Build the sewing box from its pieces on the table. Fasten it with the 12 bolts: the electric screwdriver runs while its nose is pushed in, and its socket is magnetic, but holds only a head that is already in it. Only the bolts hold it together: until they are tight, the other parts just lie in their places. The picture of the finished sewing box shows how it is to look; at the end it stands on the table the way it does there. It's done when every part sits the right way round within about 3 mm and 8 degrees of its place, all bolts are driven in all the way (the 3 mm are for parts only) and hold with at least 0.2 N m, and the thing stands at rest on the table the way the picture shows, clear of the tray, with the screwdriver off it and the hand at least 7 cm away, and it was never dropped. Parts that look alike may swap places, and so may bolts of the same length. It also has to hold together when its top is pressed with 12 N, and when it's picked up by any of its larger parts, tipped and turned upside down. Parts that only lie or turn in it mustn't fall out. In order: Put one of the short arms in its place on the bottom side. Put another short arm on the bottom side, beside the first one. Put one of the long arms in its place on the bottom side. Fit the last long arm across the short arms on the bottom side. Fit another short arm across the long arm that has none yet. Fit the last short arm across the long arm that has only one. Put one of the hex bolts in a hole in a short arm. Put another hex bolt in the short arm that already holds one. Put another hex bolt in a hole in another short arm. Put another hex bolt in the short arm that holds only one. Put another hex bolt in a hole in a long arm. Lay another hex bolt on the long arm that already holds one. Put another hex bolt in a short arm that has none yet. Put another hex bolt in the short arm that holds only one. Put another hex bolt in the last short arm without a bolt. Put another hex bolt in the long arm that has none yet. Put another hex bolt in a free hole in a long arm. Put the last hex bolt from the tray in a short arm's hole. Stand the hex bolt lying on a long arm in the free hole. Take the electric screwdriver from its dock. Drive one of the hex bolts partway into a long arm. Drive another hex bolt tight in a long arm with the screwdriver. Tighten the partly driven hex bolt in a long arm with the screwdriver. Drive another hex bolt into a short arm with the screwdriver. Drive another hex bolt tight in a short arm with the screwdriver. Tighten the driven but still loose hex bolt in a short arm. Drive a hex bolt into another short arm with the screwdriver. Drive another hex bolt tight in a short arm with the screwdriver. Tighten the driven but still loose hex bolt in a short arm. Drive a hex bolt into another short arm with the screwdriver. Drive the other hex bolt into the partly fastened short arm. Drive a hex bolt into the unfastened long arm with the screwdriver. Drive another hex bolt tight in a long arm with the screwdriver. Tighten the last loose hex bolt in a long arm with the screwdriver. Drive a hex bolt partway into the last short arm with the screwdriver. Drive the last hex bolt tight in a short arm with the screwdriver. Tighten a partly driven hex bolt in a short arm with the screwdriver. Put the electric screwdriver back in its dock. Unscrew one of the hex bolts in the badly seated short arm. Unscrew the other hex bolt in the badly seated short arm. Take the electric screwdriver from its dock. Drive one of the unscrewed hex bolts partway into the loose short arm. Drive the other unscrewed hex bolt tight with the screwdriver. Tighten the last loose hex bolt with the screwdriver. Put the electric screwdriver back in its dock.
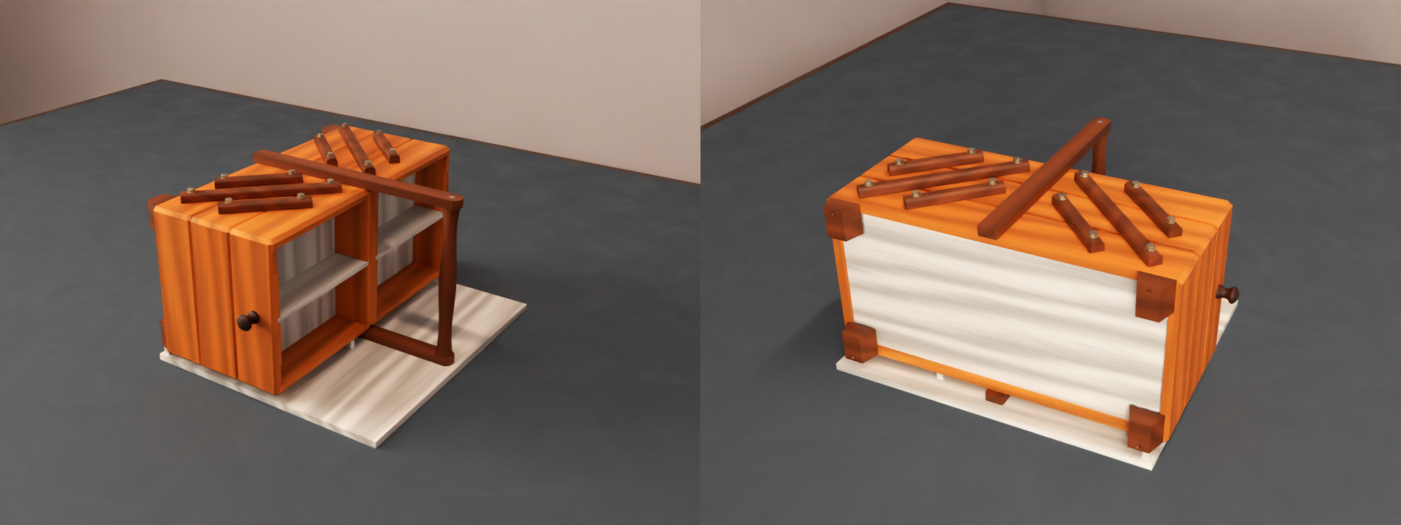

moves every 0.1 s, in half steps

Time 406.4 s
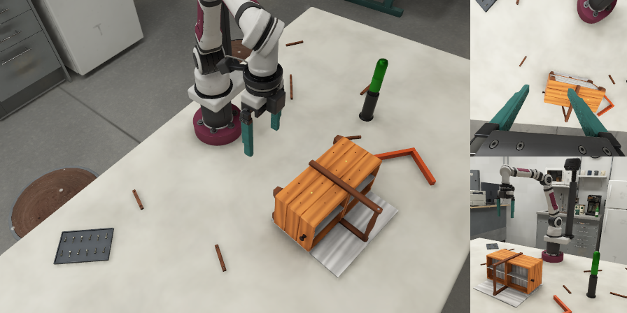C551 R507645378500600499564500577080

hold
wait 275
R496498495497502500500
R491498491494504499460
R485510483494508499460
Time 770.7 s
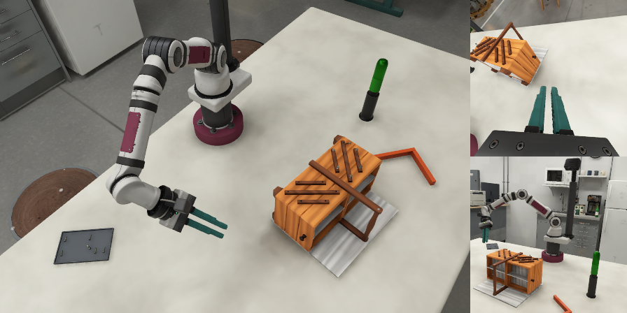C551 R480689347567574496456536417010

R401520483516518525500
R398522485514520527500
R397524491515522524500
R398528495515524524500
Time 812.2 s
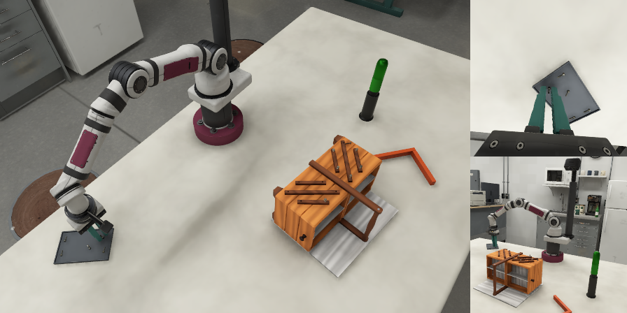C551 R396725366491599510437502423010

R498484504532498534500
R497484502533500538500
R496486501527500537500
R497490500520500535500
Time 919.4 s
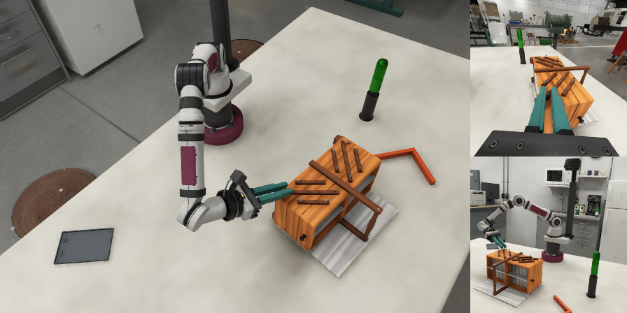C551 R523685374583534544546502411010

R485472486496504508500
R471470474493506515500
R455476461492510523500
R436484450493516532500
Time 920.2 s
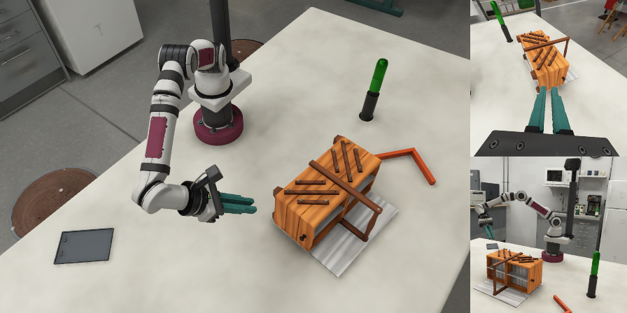C551 R498679357571566523523509403010

R401516455503534535500
R397522461505536534500
R394524466505538531500
R392524470505538531500
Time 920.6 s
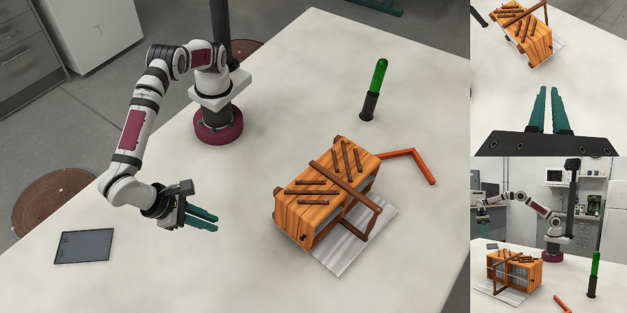C551 R477683348558581509494515401010

R394522476505538531500
R396520482507540530500
R392524487507540527500
R389530494508540524500
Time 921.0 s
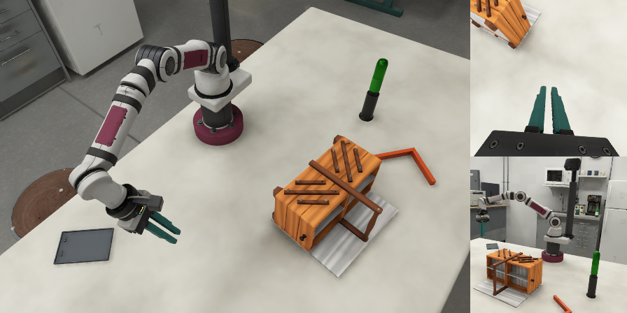C551 R454687344541591499463516408010

R392534497508540524500
R396534499506540523500
R395532502506540523500
R394530507506540523500
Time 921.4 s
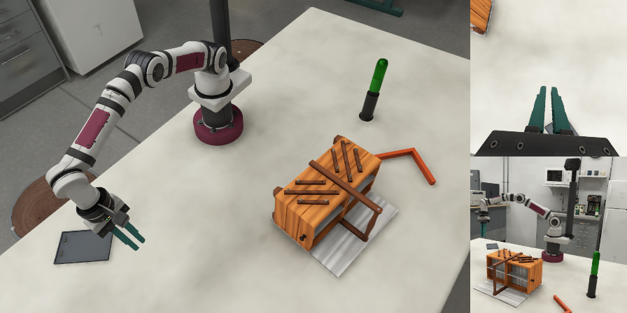C551 R431694344525597494436512424010

R395528515505538521500
R395528519505538521500
R395530522504540519500
R398534527504538519500
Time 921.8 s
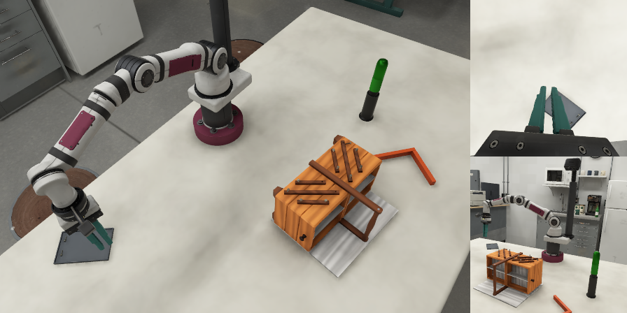C551 R409699347510599493416504446010

R402536531506538518500
R406538534505538516500
R406542541505538516500
R407546545505536516500
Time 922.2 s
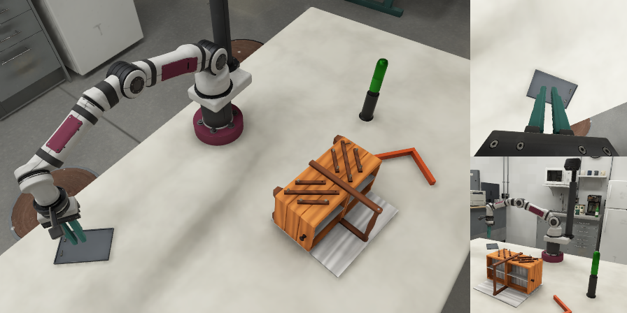C551 R388707355497600495404496471010

R416554544503532515500
R428558540502528513500
R440552533503522510500
R456544524503516508500
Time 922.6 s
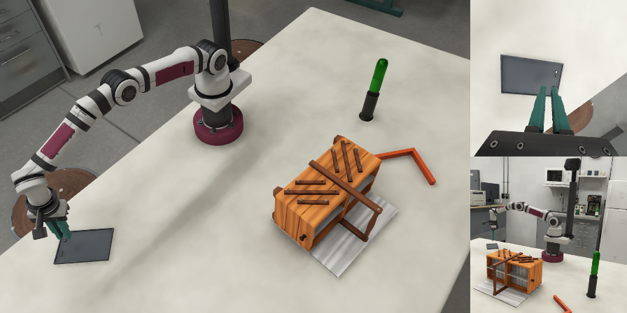C551 R372718363488599499401488491010

R476532515502510506500
R489520508
hold
R500504500500500500500
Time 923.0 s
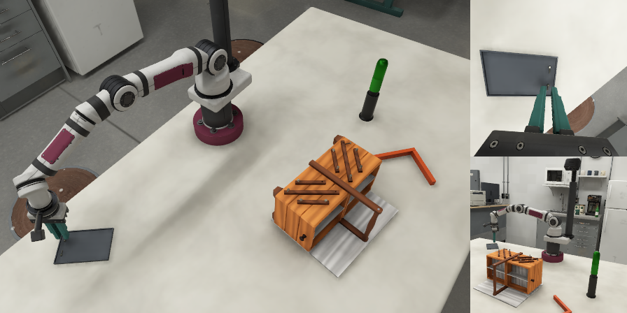C551 R369723365485599500401485496010

hold
hold
hold
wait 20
R499504498
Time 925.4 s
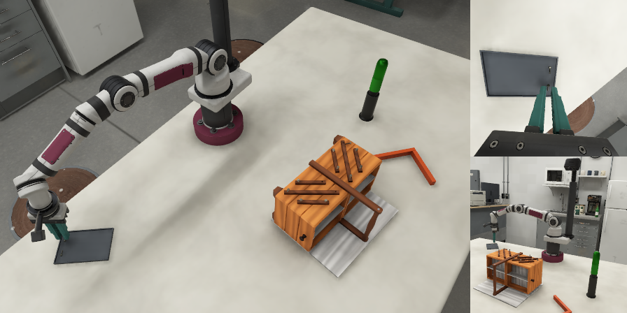C551 R369723365485599500401486496010

R498510497
R498516497
R499520498
R499516498
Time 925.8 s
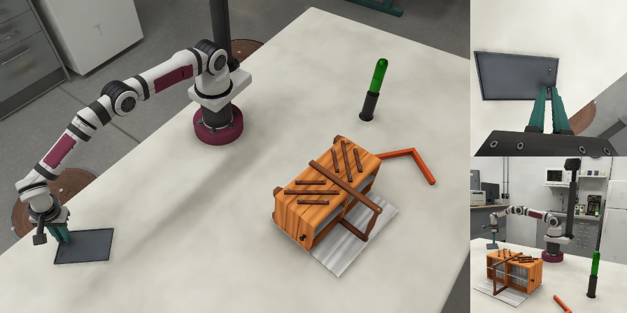C551 R369726365486599501401486496010

R499510498
R499506498
hold
hold
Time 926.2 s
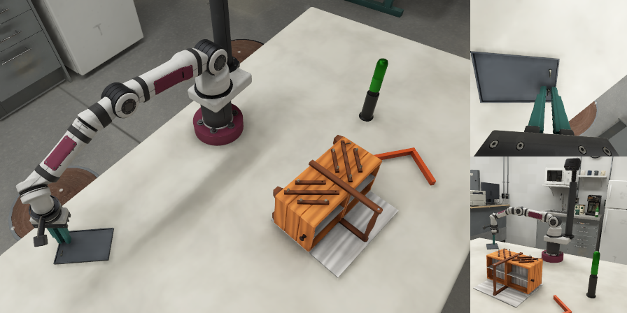C551 R368728364486599501401486495010

R500500500500502500496
hold
R500500500500500500500
hold
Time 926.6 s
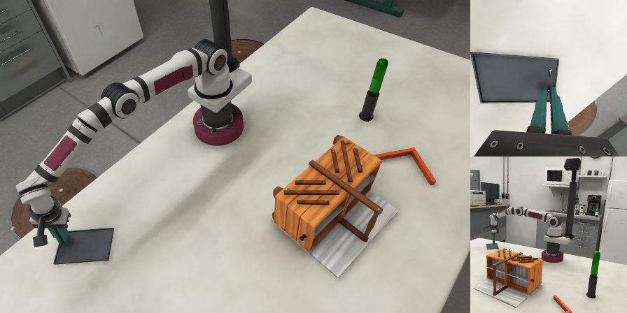C551 R368728364486599501401486496006

R500500500500500500497
hold
hold
R500500500500500500504
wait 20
R500498500
R502496499
R504488499500496500500
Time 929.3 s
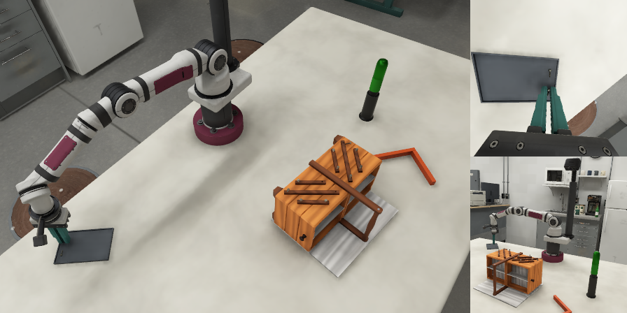C551 R368727364486599501401486496006

R508480501500494500500
R516474501502486499500
R523470501504476495500
R530472501505464494500
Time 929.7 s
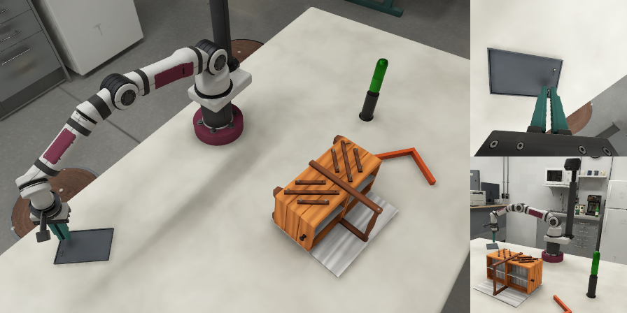C551 R371722364486599500402487485006

R536478501504456492500
R540486501504454492500
R540494501504452492500
R544502503506450491500
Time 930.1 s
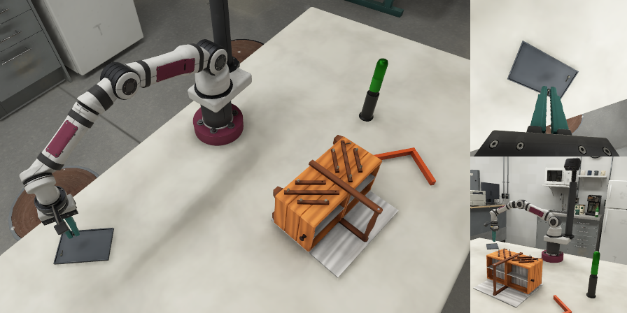C551 R380719364491600499412492453006

R545510504506452491500
R541516505504458492500
R531520505503466493500
R520520503501476494500
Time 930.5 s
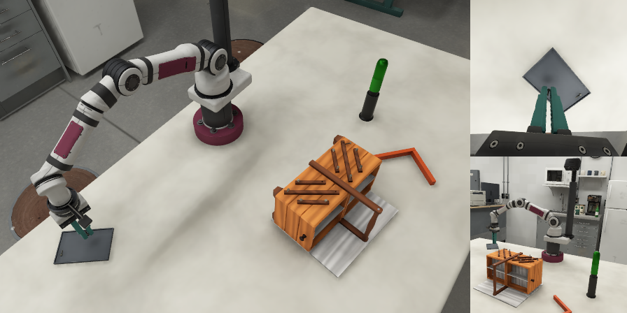C551 R388722365496600500431498427006

R511518502501486494500
hold
R500504500
hold
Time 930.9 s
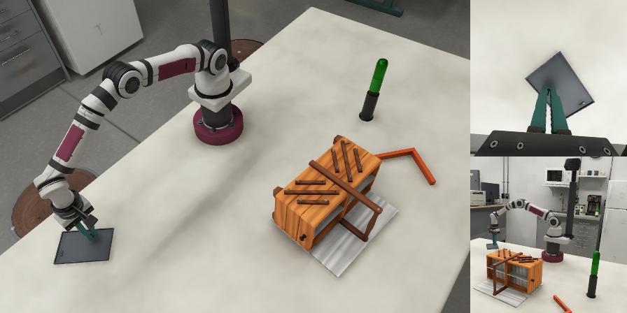C551 R390724365499600501436500423006

hold
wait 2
R498504501
R498508501
R501514502
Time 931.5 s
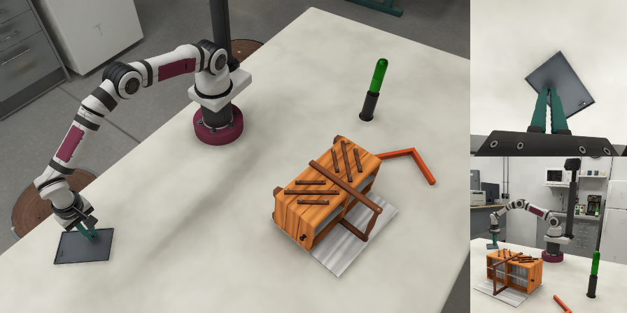C551 R389725366499600501436500423006

R501514502
R500512500
hold
R502502499
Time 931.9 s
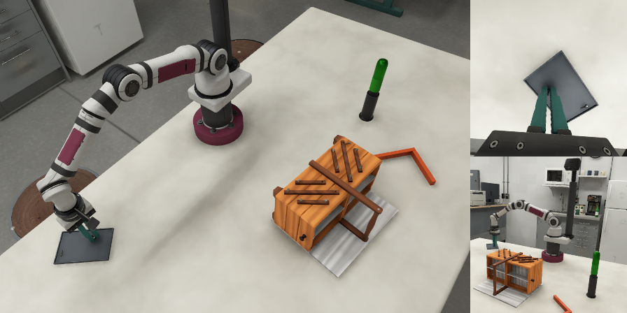C551 R390728366499600501436500423006

R502500499500500500515
R500500500500500500504
hold
hold
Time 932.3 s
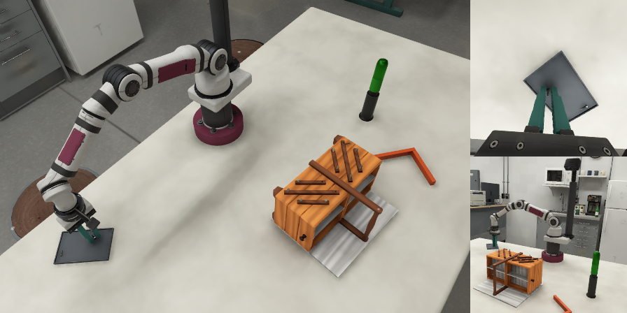C551 R390728366499600501436500423010

hold
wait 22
R499496498501500502500
R499494498505498504500
R500490500510498507500
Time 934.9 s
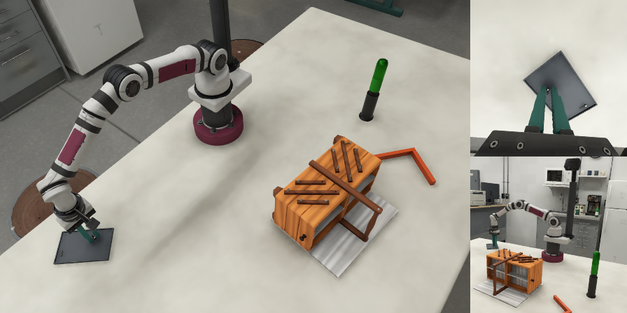C551 R390727365498600502436500423010

R502488503518498514500
R502486503526496523500
R500484503531498532500
R497484502533500538500
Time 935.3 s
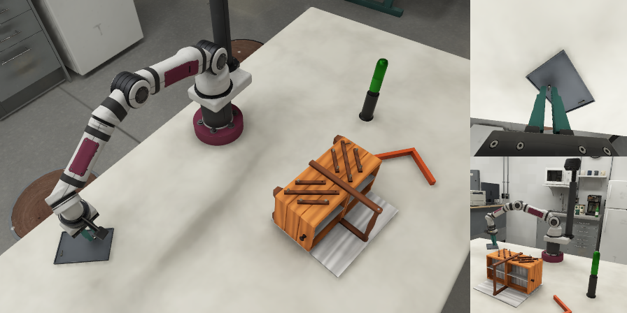C551 R390724366482596519437503422010

R497486500528500539500
R499490498523500535500
R499494498515500528500
R499498498510500517500
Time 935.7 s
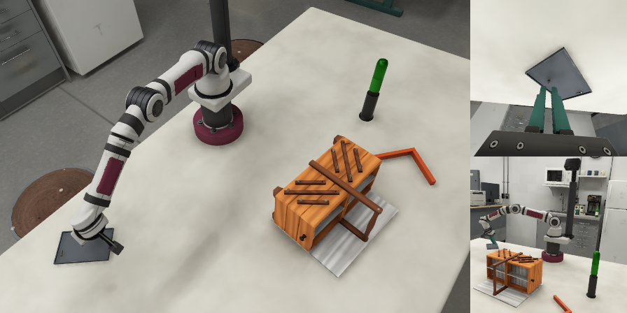C551 R389722366459585534436500423010

R499502498506500508500
hold
hold
hold
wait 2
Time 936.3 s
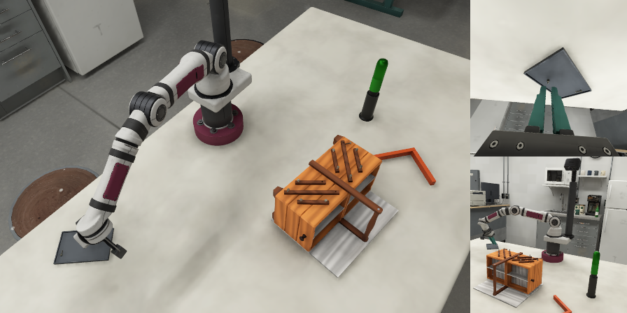C551 R389722365456582536436500423010

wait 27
R498502501
R500508503
R501514504
R499520506
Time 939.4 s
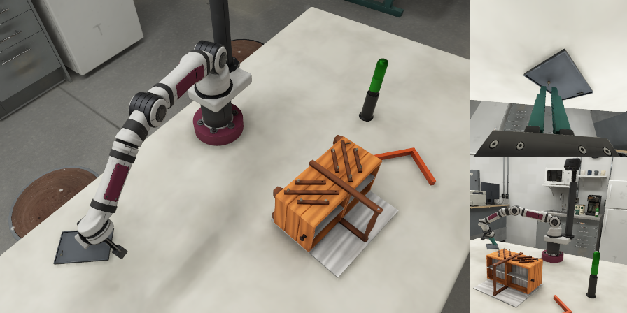C551 R389724366456582536436500423010

R499522506
R502518503
R502510499
R499504498
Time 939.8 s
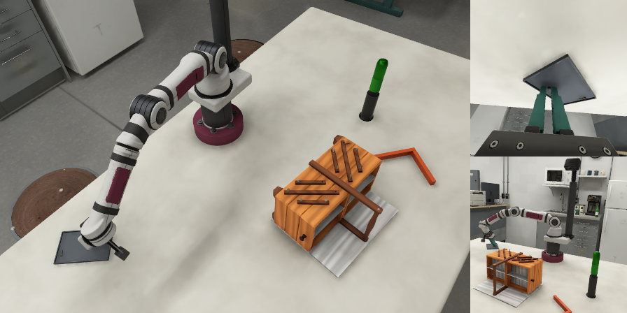C551 R389727367456582536436500423010

hold
hold
R500500500500500500496
hold
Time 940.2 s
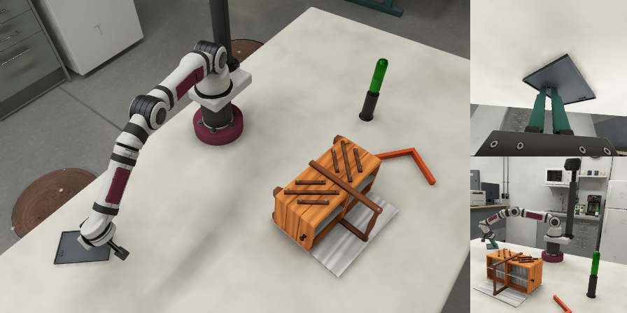C551 R389727367456582536436500423010

hold
hold
R500500500500500500497
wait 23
R500498500
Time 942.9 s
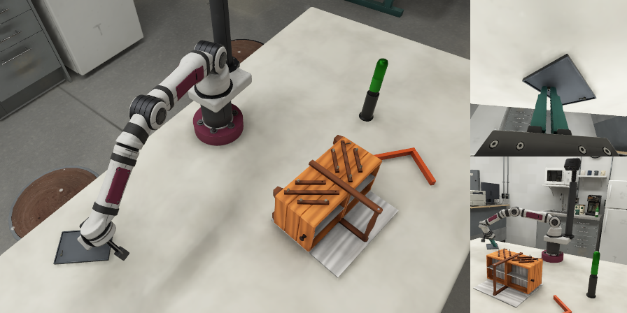C551 R389727367456582536436500423006

R500492497
R505482496
R511472492499498498500
R521462485498496497500
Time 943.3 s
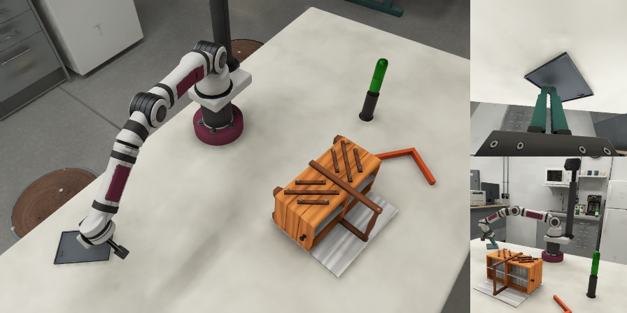C551 R390724366456583535437500422006

R537454476495492494500
R558450468495490489500
R572452463494488485500
R578458458494484482500
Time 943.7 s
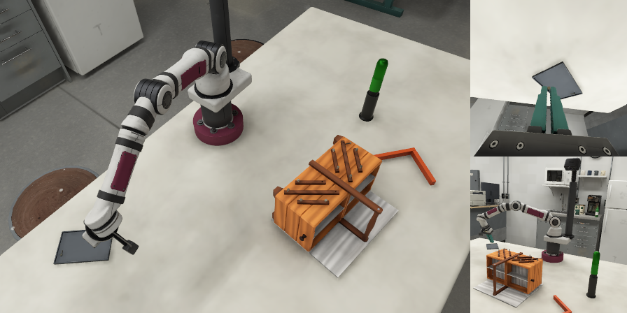C551 R401714359460587529443501418006

R583462455493484480500
R589462456493482480500
R594460456494482477500
R597462460495480476500
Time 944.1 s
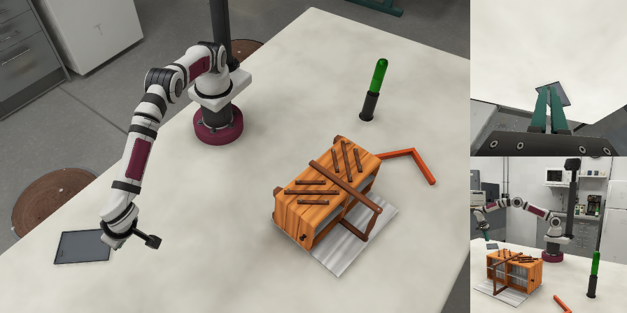C551 R418706351467592521453503412006

R596466463495480476500
R600466467495480476500
R601468472495478476500
R602472478495478476500
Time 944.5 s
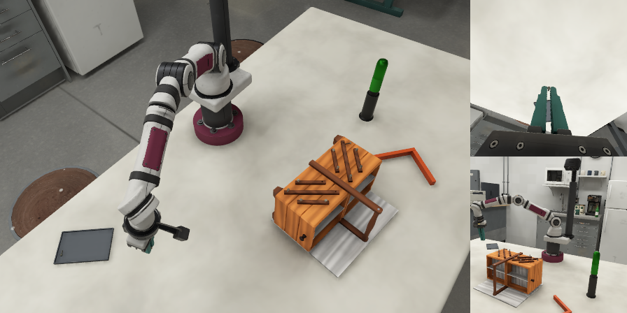C551 R441697343482597513470507405006

R605476481497478475500
R605476488497476475500
R607476494498476474500
R605476498498476474500
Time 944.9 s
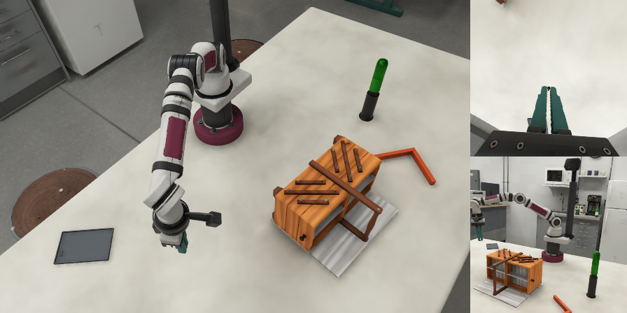C551 R463692341497600509488509401006

R603474499498476474500
R607478504500474473500
R610480509500474473500
R608478516501474474500
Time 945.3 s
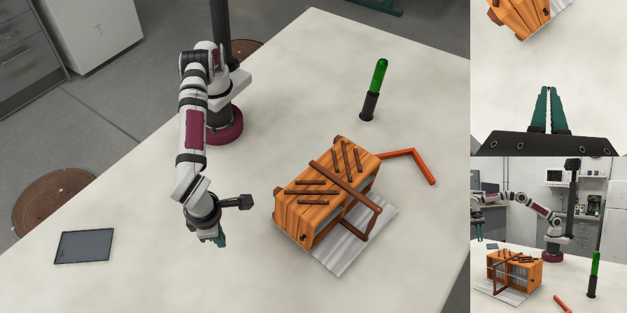C551 R483688341511599510506509401006

R602476522503474473500
R602478522502474472500
R602480525505474472500
R602482532505474472500
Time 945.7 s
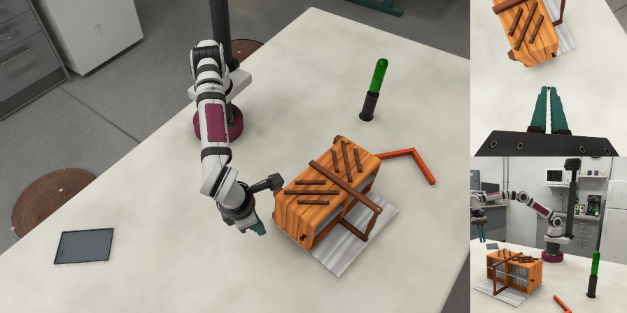C551 R508682347528595516529507404006

R601484538505474472500
R600486543506474471500
R597490549509474471500
R589492552509474471500
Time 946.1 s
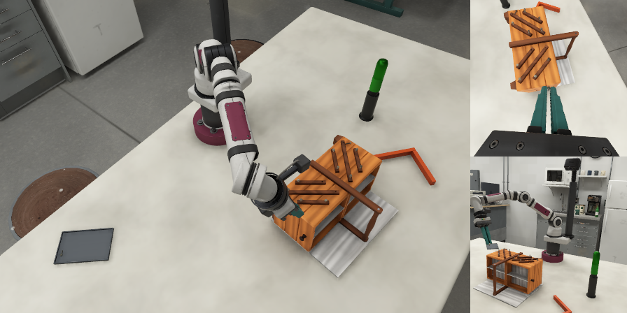C551 R529679356542587526547504412006

R584496555512476472500
R582508559513478473500
R575518557514480475500
R557524545513484481500
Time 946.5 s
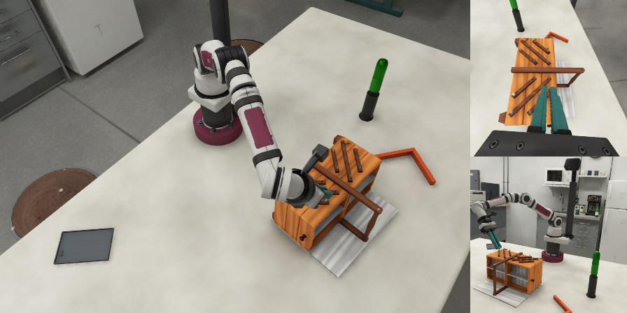C551 R546680368551575541562501421006

R539524531509490486500
R523522518506494491500
R510514507
hold
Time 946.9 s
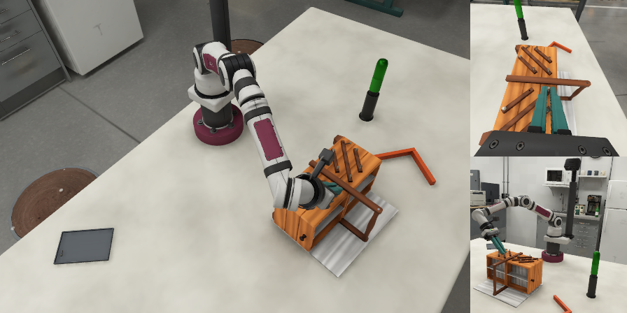C551 R552685372554570547566500425006

R500502500
hold
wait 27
R500502500
R498502501503500500500
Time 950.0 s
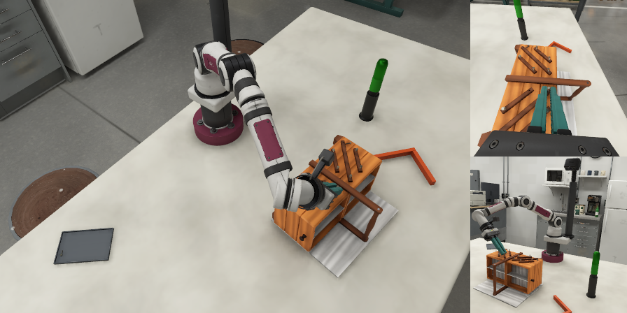C551 R552685372554569547566500425006

R498502501
R497504500
hold
R499502498
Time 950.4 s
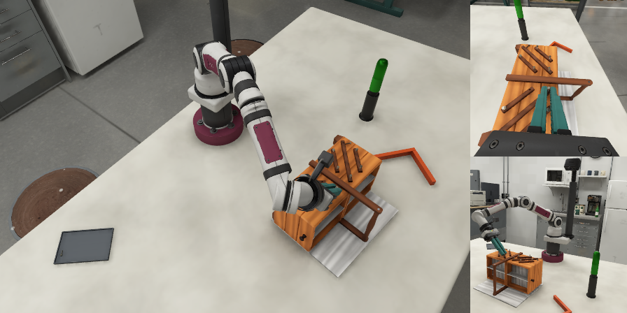C551 R551686373554569548566501425006

hold
hold
R500500500
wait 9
R500500500503500498500
R500500500508500497500
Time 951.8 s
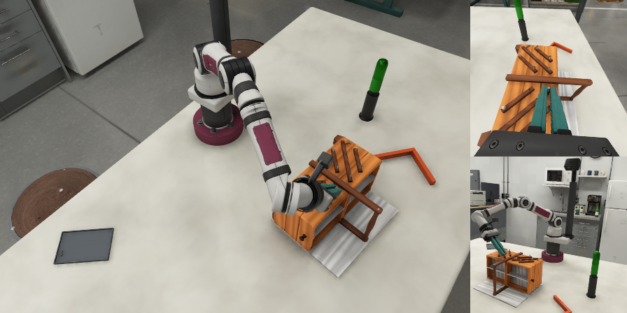C551 R551686372555568549566502425006

R500500500508500497500
hold
hold
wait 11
R500504500
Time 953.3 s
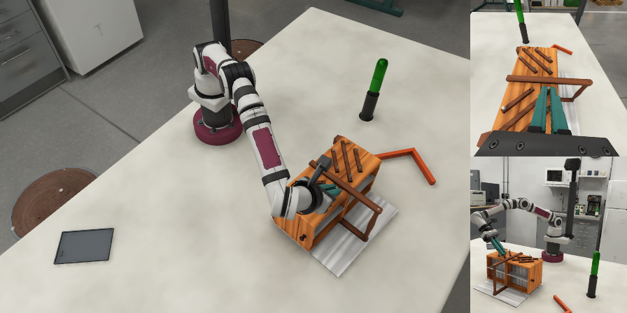C551 R551686372555566551566503425006

R501508502
R502508503497500502500
R504502502493500507500
R503498500493500507500
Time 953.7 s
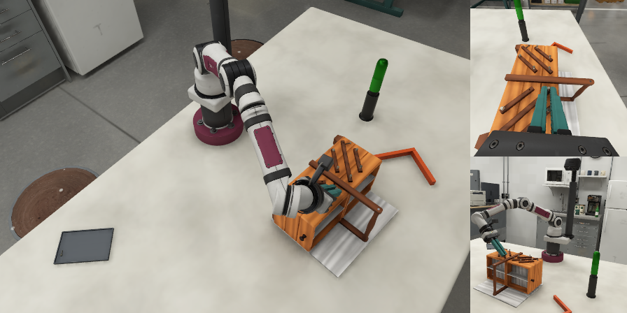C551 R552687373554568550566503425006

hold
hold
hold
hold
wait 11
